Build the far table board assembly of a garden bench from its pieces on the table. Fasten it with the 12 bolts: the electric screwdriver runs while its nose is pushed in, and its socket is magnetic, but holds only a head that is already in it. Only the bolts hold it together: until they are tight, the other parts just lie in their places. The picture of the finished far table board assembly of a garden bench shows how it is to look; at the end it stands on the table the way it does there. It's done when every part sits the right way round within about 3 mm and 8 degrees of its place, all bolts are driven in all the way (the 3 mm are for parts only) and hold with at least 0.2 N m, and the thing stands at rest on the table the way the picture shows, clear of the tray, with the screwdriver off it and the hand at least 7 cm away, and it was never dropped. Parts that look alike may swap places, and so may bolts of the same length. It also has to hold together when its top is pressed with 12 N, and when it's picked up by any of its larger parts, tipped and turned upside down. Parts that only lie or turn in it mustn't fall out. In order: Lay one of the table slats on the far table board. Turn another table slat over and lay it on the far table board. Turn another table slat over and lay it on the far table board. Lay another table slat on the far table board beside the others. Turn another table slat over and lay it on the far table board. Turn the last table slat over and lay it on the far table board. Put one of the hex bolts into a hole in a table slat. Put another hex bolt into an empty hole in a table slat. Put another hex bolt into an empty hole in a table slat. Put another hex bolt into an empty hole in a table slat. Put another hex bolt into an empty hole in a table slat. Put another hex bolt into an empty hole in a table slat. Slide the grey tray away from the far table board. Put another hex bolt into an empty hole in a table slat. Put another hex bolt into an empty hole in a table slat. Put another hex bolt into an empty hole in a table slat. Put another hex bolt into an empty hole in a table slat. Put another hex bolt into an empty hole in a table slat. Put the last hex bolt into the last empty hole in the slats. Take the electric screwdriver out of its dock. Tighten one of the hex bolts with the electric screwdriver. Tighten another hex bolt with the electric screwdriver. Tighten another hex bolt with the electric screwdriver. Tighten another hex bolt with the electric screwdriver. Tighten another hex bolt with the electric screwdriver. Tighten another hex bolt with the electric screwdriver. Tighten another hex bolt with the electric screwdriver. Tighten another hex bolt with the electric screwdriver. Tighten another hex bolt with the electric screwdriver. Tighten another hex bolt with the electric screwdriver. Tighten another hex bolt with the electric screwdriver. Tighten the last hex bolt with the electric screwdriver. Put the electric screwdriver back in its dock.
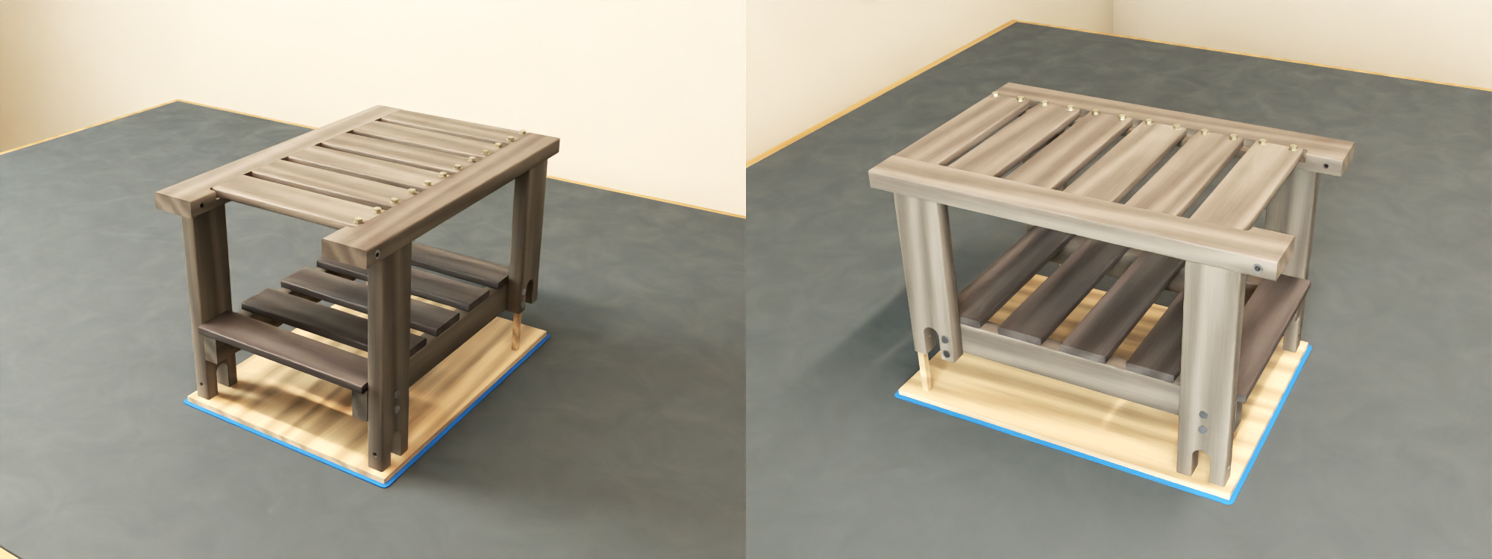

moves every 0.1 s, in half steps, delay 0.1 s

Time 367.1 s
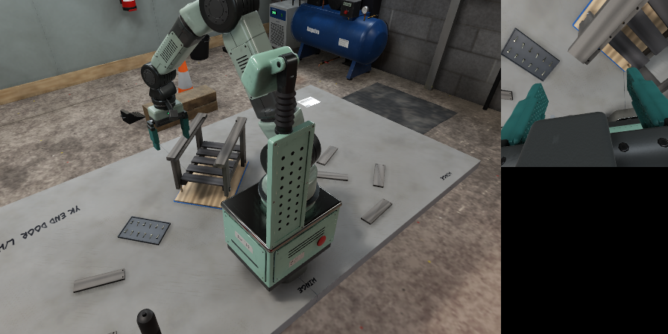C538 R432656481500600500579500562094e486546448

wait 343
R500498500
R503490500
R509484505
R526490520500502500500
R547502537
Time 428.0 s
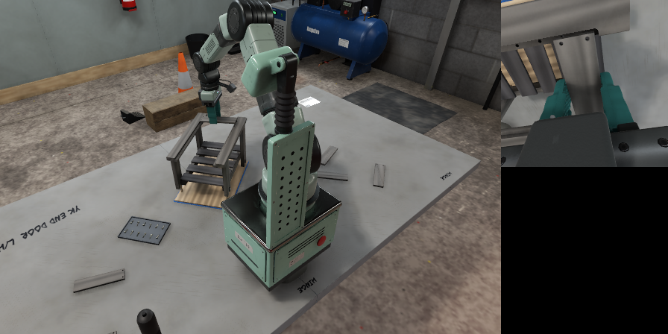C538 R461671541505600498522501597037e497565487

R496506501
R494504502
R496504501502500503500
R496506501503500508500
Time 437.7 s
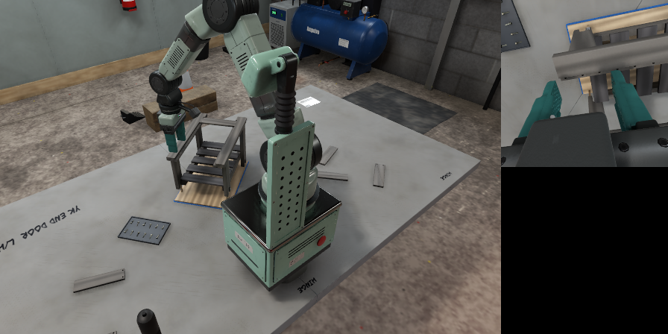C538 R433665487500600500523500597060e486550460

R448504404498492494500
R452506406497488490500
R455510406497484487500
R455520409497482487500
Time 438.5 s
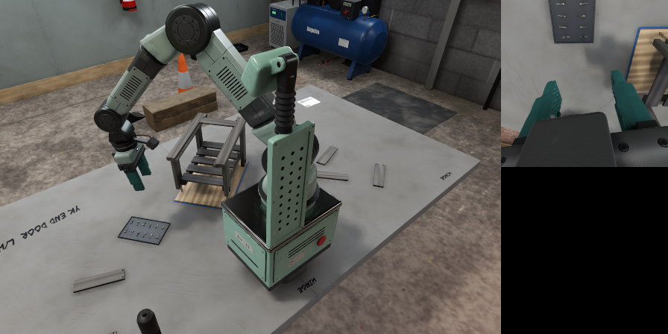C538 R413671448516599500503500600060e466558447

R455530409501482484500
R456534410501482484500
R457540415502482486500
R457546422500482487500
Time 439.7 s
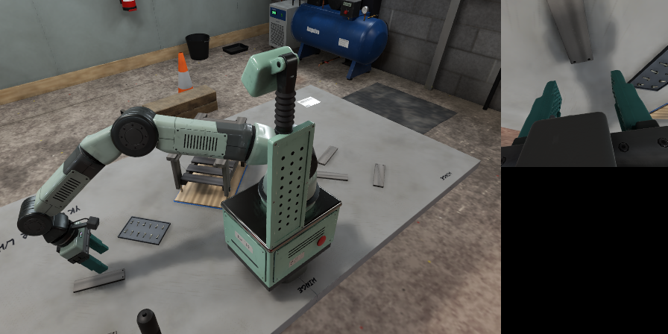C538 R391704403540591512471500596060e432605419

R496532495
hold
hold
hold
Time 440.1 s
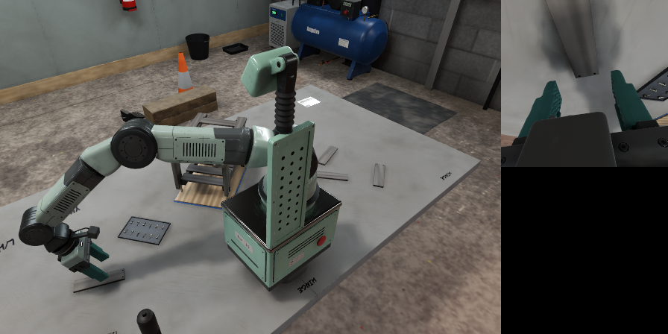C538 R390710401541591512471500596060e430612417

R500500500
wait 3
R497502500
R493514498
R488526497
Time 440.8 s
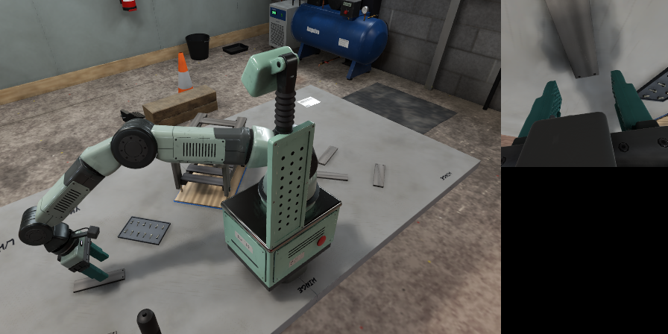C538 R389710401540591512471500596060e430612417

R485534497501498502500
R484534495501498502490
R485534494
R485530497
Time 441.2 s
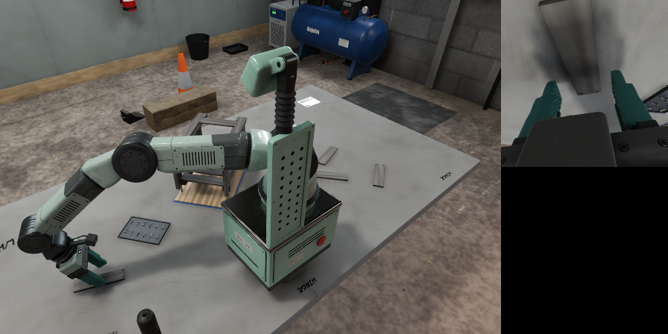C538 R386716400540591513470500595055e430621415

R488524497
R493516498
R496508498
R499502498500500500460
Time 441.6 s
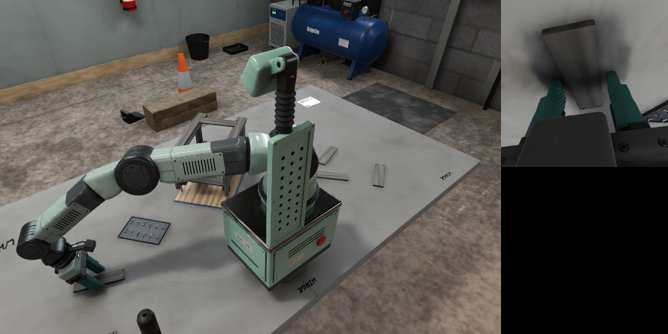C538 R384721400540591513470500595050e430629413

R499500498500500500460
R500500500500500500462
hold
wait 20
R501492502498500504500e500470500
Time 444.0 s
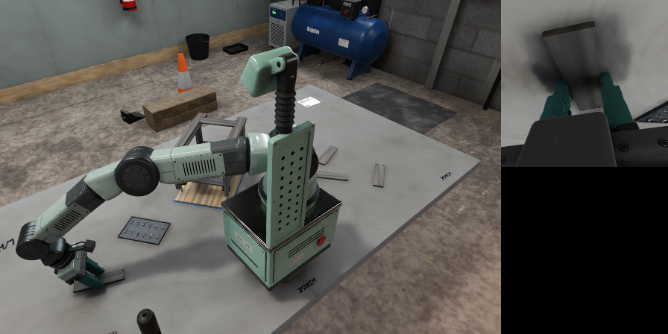C538 R384721400540591513470500595037e430629412

R502480503497500512500
R501470502493500521500
R500466500491498527500
R499470498490494530500
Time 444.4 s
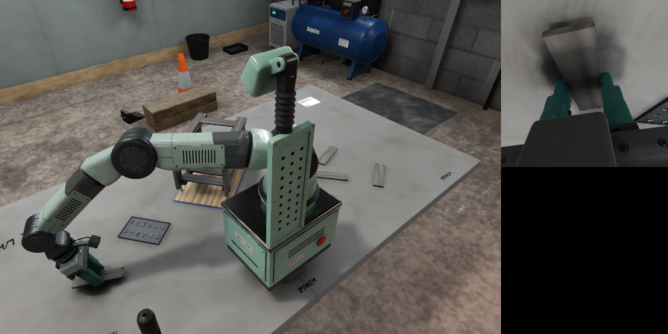C538 R385717400530595510470500595037e430617414

R499472498489488531500
R497476500488482530500
R493478498488478527500
R492482496488476524500
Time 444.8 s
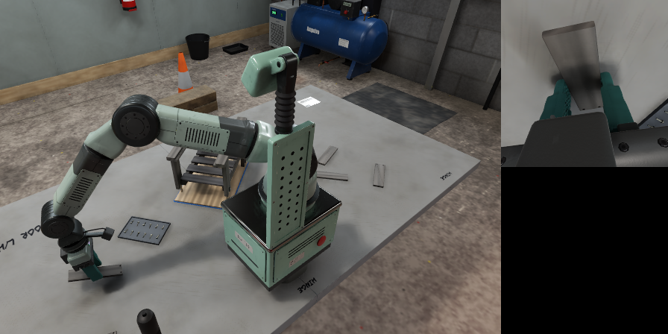C538 R384712400508600504460500592037e434598419

R493484498487474523500
R493486501488472520500
R493488501488470520500
R491488502486468518500
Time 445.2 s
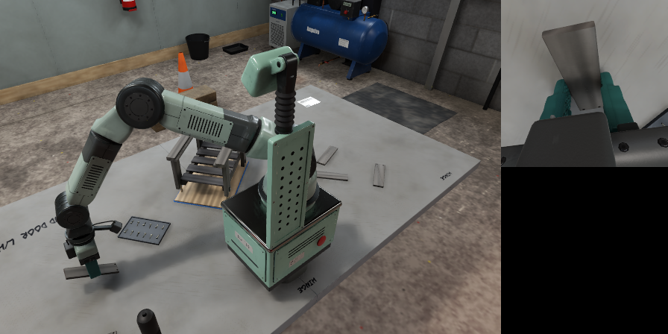C538 R382708399493600495443500582037e437590424

R494490502485470517500
R492490503483470518500
R493492501482470516500
R493494501483470513500
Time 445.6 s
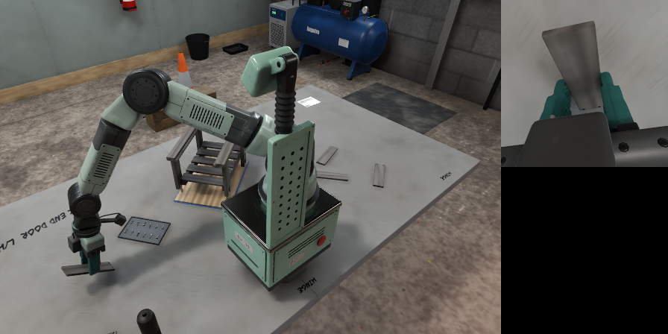C538 R381706400482597482427500568037e438588435

R493494501481470512500
R493494501480470513500
R490494500480470513500
R492494499479470512500
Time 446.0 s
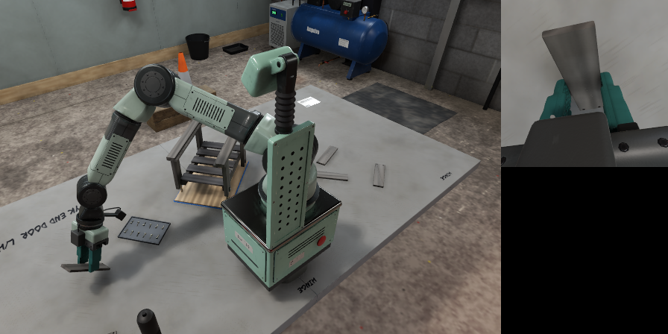C538 R379705400480591465414500550037e440594451

R492494499479470509500
R490494500479470509500
R490494497478470507500
R493496498476470506500
